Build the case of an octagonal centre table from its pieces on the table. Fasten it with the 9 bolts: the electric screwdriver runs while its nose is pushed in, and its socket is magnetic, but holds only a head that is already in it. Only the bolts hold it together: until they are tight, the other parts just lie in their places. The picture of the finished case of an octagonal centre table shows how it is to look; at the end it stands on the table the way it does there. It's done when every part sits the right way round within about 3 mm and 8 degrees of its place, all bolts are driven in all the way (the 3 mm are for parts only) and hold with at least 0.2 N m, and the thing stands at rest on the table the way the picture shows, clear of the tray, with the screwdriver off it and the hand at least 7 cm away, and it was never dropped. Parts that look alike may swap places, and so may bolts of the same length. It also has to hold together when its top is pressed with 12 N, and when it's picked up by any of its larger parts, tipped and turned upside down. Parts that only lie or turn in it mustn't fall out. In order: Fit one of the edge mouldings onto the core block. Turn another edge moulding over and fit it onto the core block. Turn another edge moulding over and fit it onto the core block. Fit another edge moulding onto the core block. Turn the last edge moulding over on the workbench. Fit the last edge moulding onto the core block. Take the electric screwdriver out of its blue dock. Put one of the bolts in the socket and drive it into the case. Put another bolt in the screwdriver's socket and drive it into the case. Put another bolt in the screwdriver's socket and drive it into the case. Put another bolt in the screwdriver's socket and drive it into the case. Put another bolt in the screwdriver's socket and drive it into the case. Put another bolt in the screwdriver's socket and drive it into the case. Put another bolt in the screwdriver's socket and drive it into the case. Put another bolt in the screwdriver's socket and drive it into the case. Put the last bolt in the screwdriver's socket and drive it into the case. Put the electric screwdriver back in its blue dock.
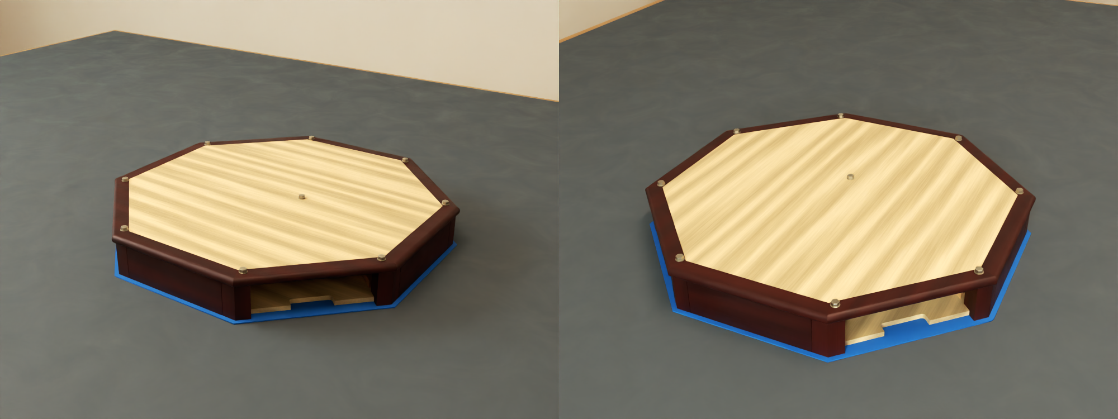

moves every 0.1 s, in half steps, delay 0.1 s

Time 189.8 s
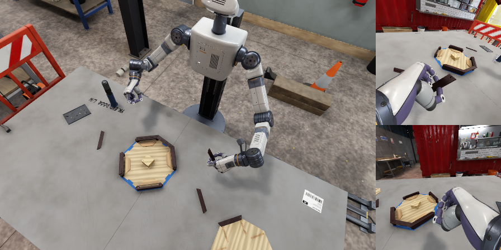C557 R438714416541569440431480430000t518538602i519558602m506544571r490540563l479539556e442738528 L535733348454566559577496564007t518469606i518438607m506455563r490457556l478458551e616725402

R540506469470508476500m500500502r500500502l500500502 L406478553521510523500
R539506470469508475500i500501500 L406478553521510523500
R541508470469510475500l500500501 L404478555520512525500
R540506469469510475500 L404476552521512523500
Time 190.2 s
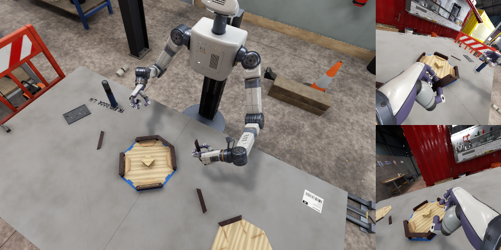C557 R446714409548547426424479438019t517523607i517571608m506543574r490540566l479539560e457748526 L516727359450549571582500558007t518469606i518438607m506455563r490457556l478458551e605730403

R541506467469508475500 L403476549521512523500
R540508469469508475500e587524488 L402474548521510523500
R540512469470510476500e574516493 L403476549519510522500
R540516469472510477500e561512495 L402478551519510522500e428504515
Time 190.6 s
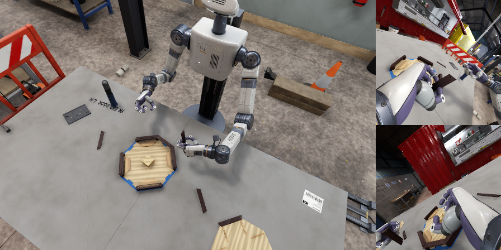C557 R454715403549522415417480447019t517523607i517571608m506543574r490540566l479539560e475755522 L497721370449531581586506551007t518469606i518438607m506455563r490457556l478458551e590733405

R537518465476506482500 L402480548519510522500e436496506
R535512458484504487500 L403478546519510522500
R529506452e532502459 L408478545519510522500
R524500456498500499500 L427482538515508517500
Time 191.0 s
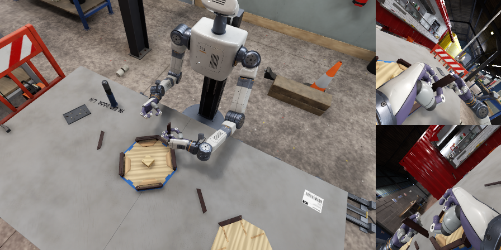C557 R461717395546501411412484455019t517523607i517571608m506543574r490540566l479539560e486757519 L478716380453512587588513546007t518469606i518438607m506455563r490457556l478458551e576733408

R519500464 L447488530511506512500
R513500477 L471494515
hold
R501500498 L500498500
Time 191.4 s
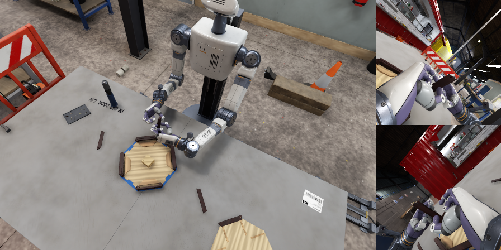C557 R465717388546500411412484455019t517523607i517571608m506543574r490540566l479539560e489757512 L467713386456501590589517543007t518469606i518438607m506455563r490457556l478458551e565731411

hold
hold
hold
hold
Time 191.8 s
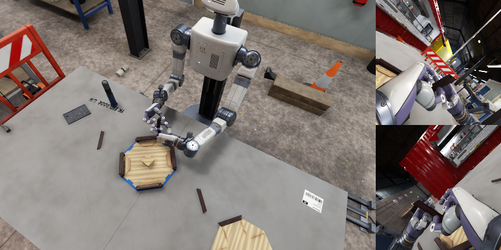C557 R465717388546501411412484455019t517523607i517571608m506543574r490540566l479539560e489756512 L467712386456501590589517543007t518469606i518438607m506455563r490457556l478458551e565731411

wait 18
Lt501497499
hold
hold
Lt500497498
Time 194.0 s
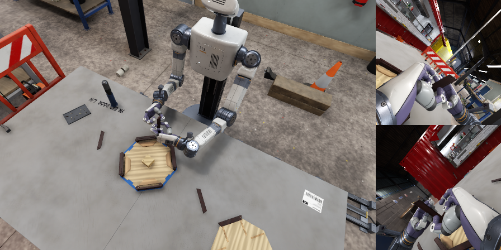C557 R465717388546501411412484455019t517523607i517571608m506543574r490540566l479539560e489756512 L467712386456501590589517543007t518469607i518439607m506455563r490457556l478458551e566731411

hold
hold
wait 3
R502500497498498499500
R506502487496492499500
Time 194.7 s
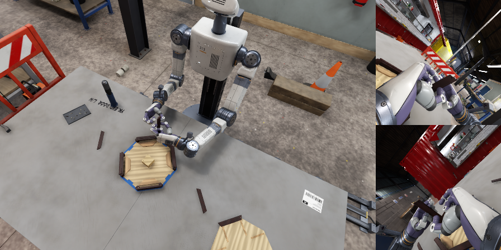C557 R465717388546500411412484455019t517523607i517571608m506543574r490540566l479539560e489756512 L467712386456501590589517543007t518469607i518439607m506455563r490457556l478458551e566731411

R507504478493486500500
R508506474493482500500
R510506473493484500500
R511502476
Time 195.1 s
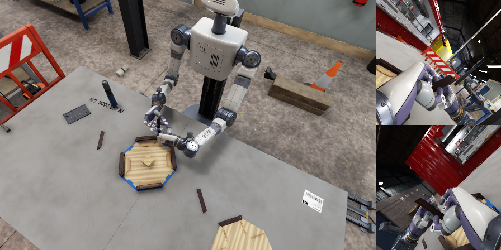C557 R467718384554496416417482447019t517523607i517571608m506543574r490540566l479539560e479755512 L467712386456501590589517543007t518469607i518439607m506455563r490457556l478458551e566731411

R512500482
hold
R503500495
hold
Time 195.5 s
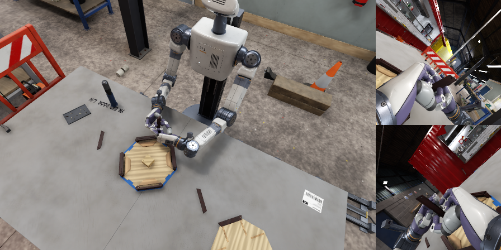C557 R469718381556495417418481446019t517523607i517571608m506543574r490540566l479539560e475754509 L467712386456501590589517543007t518469607i518439607m506455563r490457556l478458551e566731411

Rt501505500i501495500
hold
Ri500495500
Rt500502500i500495500 Lt500496497
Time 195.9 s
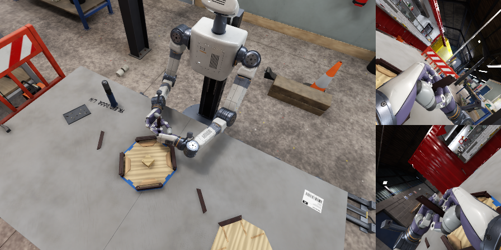C557 R469718380556495417418481446013t518527607i518567608m506543574r490540566l479539560e476754509 L467712386456501590589517543007t518469607i518439607m506455563r490457556l478458551e566731411

Ri501495500 Li500503499
Rt500502500i501495500
Rt500503500i501495500
Rt500500499i500499499
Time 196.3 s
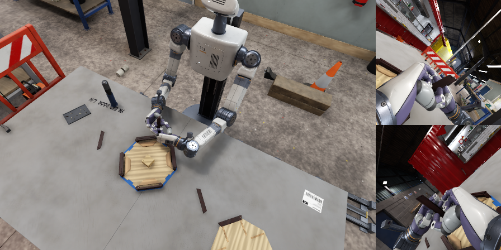C557 R469718381556495417418481446009t518528607i518561608m506543574r490540566l479539560e476754509 L467712386456501590589517543007t518469607i518439607m506455563r490457556l478458551e566731411

Rt500502498i500497498m500500498r500500498l500500499
Rt500504497i500496497m500500497r500500497l501500497
Rt500504498m500500497r500500497
Rt500504499i501495498m500500497r500500497l501501497
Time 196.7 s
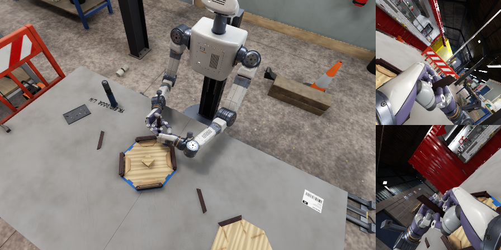C557 R469718381556495417418481446008t518530606i518561608m506543572r490540564l479539558e476754509 L467712386456501590589517543007t518469607i518439607m506455563r490457556l478458551e566731411

Ri501494498m500500497r500500497
Rm500500497r500500497l500500498
Rm500500497r500500497l500500498
Rm500500497r500500497l500500498
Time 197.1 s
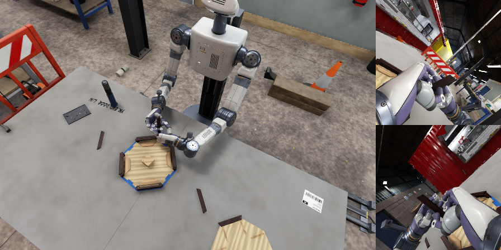C557 R469718381556495417418481446007t517530607i518561608m506544568r490540561l479540555e476754509 L467712386456501590589517543007t518469607i518439607m506455563r490457556l478458551e566731411

Rm500500497l500501498
Rm500500497r500501498l500501498
Rl500501498
Rm500501498
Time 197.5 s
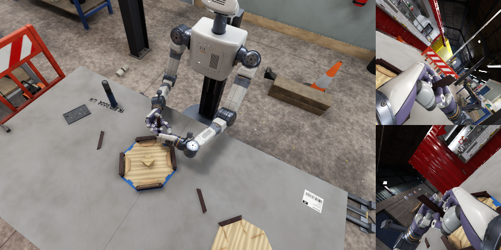C557 R469718381556495417418481446007t517530607i518561609m506544564r491541558l479541552e476754509 L467712386456501590589517543007t518469607i518438607m506455563r490457556l478458551e566731411

Ri501494497r499501499l500501499
Rm500501499
Rr499501499
Rr500502499
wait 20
Lt499497497
hold
hold
Ri501494496
hold
hold
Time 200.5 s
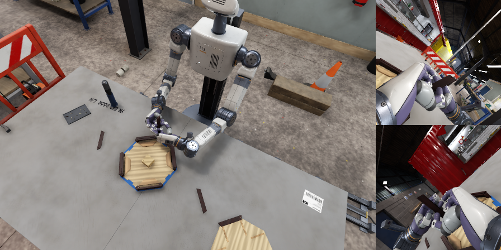C557 R469718381556495417418481446008t517530607i518561608m506545563r490543556l478542551e476754509 L467712386456501590589517543007t517469606i518438607m506455563r490457556l478458551e566731411

hold
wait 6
Lt500498499i500502500
Lt500499500i500501500
Lt500502500i500498500
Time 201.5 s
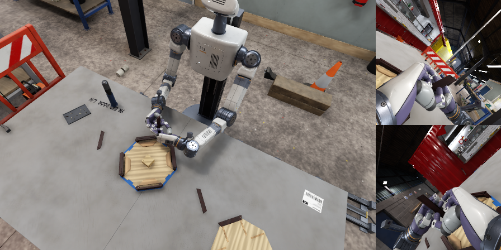C557 R469718381556495417418481446008t517530607i518561608m506545563r490543556l478542551e476754509 L467712386456501590589517543007t517469607i518438608m506455563r490457556l478458551e566731411

Lt500505501i500496499
Lt499508500i499492500m500500502r500501501l500501501
L500500500t499507501i498491500m500501506r500501502
Rt499502499 Lt499504499i499495500r500502506l500501504
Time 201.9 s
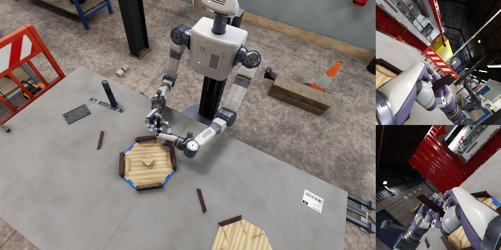C557 R469718381556495417418481446008t518531607i518562608m506545563r490543556l478542551e476754509 L467712386456501590589517543017t517475607i517432607m506455564r490458557l478459551e566731411

Li500498500m500500506r500501504l500501504
Lm500500506l501501506
Lr500502503l500500503
R496498507 L503500492r500502503l500500503
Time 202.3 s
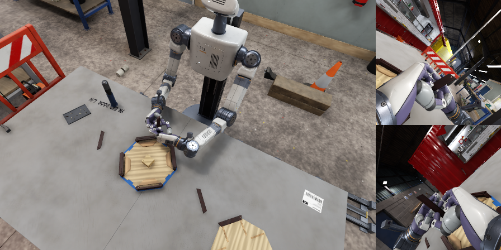C557 R469718381556495417418481446008t518531607i518562608m506545563r490543556l478542551e476754509 L467712386456501590589517543020t516477606i517428607m506456572r490459561l478460557e566731411

R486494522503500502500 L511500476m500500501r500501503l500500502
R475482534508498505500 L520496458
R470460538517496514500 L527490444r500499501
R466442537523494523500 L527474444r500499501l501501501
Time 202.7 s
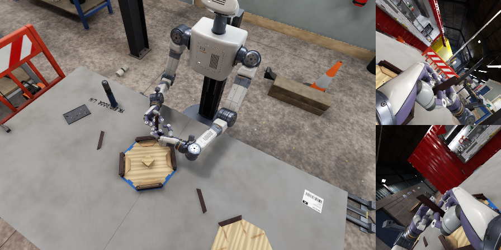C557 R466716385557500418419481444008t518531607i518562608m506545563r490543556l478542551e473754512 L469712381456501590589517543020t516477606i517428607m506456574r490461565l478460559e566729409

R459440540530494527500 L521446461r500499501
R454448544530494527500 L510426481
R449454548530494527500 L503430495e508482481
R449458548530494527500 L500452500
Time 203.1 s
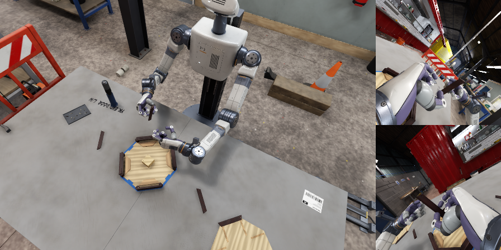C557 R458705393558525422425479437008t518531607i518562608m506545563r490543556l478542551e458749513 L473701373456501590589517543020t516477606i517428607m506456574r490460566l479461560e566723403

R448458547530494527500 L498476499
R451462542527494525500
R457466536523496523500 L500500500
R470476528518496517500
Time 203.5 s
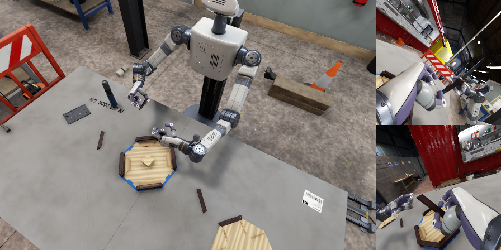C557 R447699403553550432431479431008t518531607i518561608m506545563r490543556l478542551e438735517 L473697373456501590589517543020t516477606i517428607m506456574r490460566l479461560e567722401

R486486515
hold
hold
hold
R500500500
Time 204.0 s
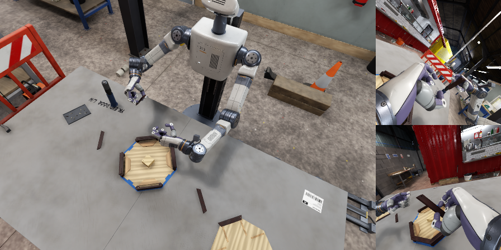C557 R445696406551557436433479429008t518531607i518561608m506545563r490543556l478542551e431729518 L473697374456501590589517543020t516477606i517428607m506456574r490460566l479461560e567722401

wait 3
B500499503
B500496512
B500492526
B500487541
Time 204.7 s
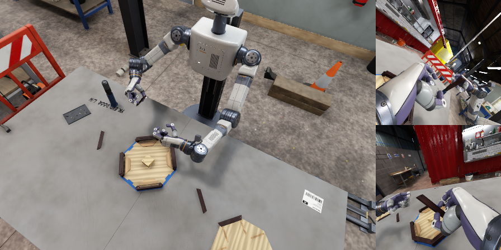C557 R446696404553557437435479427008t518531607i518561608m506545563r490543556l478542551e431729517 L475697372454501589588517545020t516477606i517428607m506456574r490460566l479461560e568722402

B499483553
B498479563
B498477570
Ri502493497 B497476573
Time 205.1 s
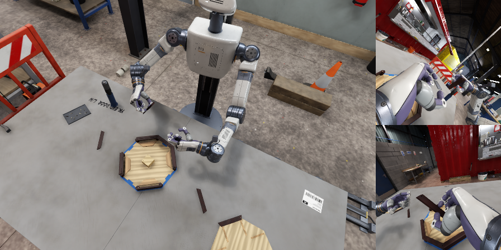C557 R458696392563557446448479417008t518531607i518561608m506545563r490543556l478542551e425729502 L492697365440501580579517559020t516477606i517428607m506456574r490460566l479461560e577722409

B495477574
B493478571
B493480564
B494483555
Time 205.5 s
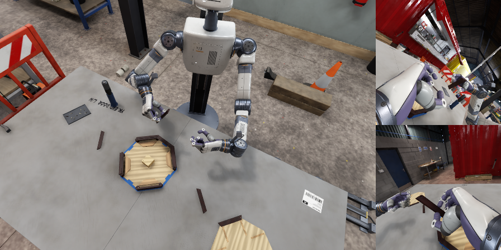C557 R477696381573557461467479408007t518531607i519561608m506545563r490543556l478542551e421729481 L515697362424501565564517575020t516477606i517428607m506456574r490460566l479461560e590722423

B494488544
B495492531
B498496516
hold
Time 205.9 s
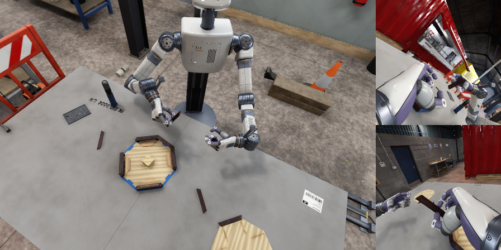C557 R489696377577557470478479405007t518531607i519561608m506545563r490543556l478542551e421729469 L529697363417501556555517582020t516477606i517428607m506456574r490460566l479461560e596722434

hold
hold
hold
Ri500493496
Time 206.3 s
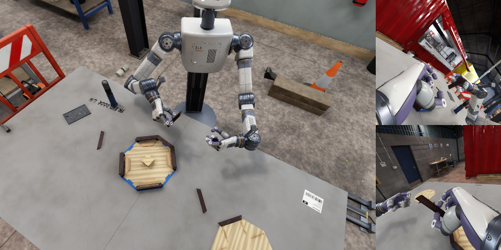C557 R489696377577557470478479405007t518531607i519561608m506545563r490543556l478542551e421729468 L529697363417501556555517582020t516477606i517428607m506456574r490460566l479461560e597722434

hold
hold
hold
hold
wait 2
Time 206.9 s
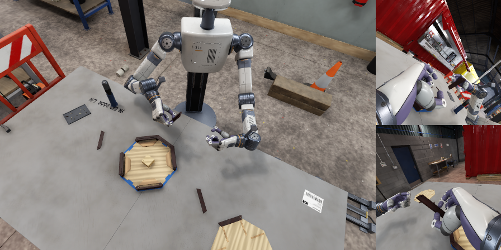C557 R489696377577557470478479405007t518531607i518561608m506545563r490543556l478542551e421729468 L529697363417501556555517582020t516477606i517428607m506456574r490460566l479461560e597722434

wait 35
R498502499
R485510497498494506500
R469522496496488514500
R448536495493480522500
R437546494491476525500
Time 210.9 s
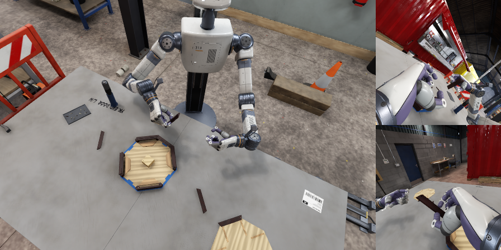C557 R485699377575561473485476404007t518531607i518561608m506545563r490543556l478542551e418727470 L529697363417501556555517582020t516477606i517428607m506456574r490460566l479461560e597722434

R429548492490474527500
R428550489489474528500
R431550488489474528500
R431552488489474531500
